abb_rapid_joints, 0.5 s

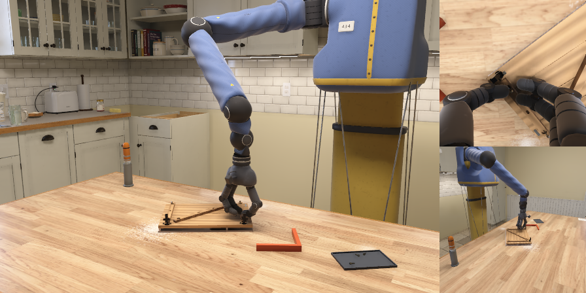R joints 80 32 -122 90 -52 -10 -116, 720 -221 41, 0 0 -100, -12 -99 0, 12, tips 0 -18 159, 15 16 160, -15 17 161. Torso joints 930. Base. Camera 1838 407 523, -83 -53 -19, -54 84 0
MoveAbsJ [79.6,32.3,-122.4,90.4,-52.2,-9.5,-115.9], vmax, fine, tool0;
g_MoveTo 11.9;
Set_thumb [0.0,-17.9,158.5];
Set_index [15.2,16.2,159.9];
Set_middle [-15.2,16.8,160.7];
Set_torso [929.8];
Set_base [0.0,0.0,0.0];

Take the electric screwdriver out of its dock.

MoveAbsJ [81.3,34.1,-121.9,95.3,-54.0,-10.9,-113.4], vmax, fine, tool0;
Set_thumb [0.0,-18.0,158.6];
Set_index [15.2,16.3,159.9];
Set_middle [-15.2,16.9,160.6];
Set_base [0.0,0.1,0.0];
